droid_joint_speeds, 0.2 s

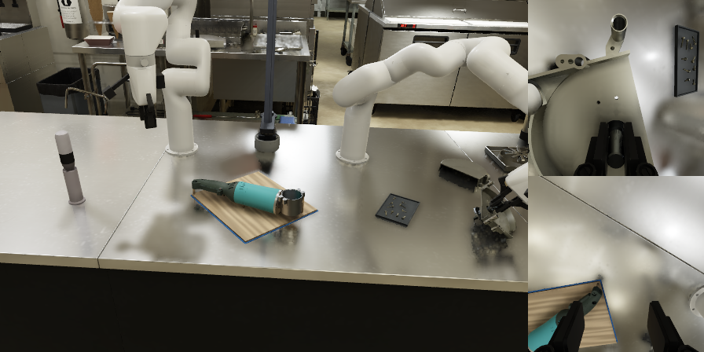R joints 0 -27 0 137 0 70 60, 399 -330 261, 0 0 -100, -87 -49 0, 60. L joints -43 51 -10 69 27 95 -86, 472 683 76, -6 -61 -79, -45 -69 57, 14. Camera 1468 48 674, -88 -3 -48, -5 100 3

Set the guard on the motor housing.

[0.00, 0.00, 0.00, 0.00, 0.00, 0.00, 0.00, 0.33, 0.00, -0.01, 0.00, -0.02, 0.00, 0.02, 0.01, 1.00]
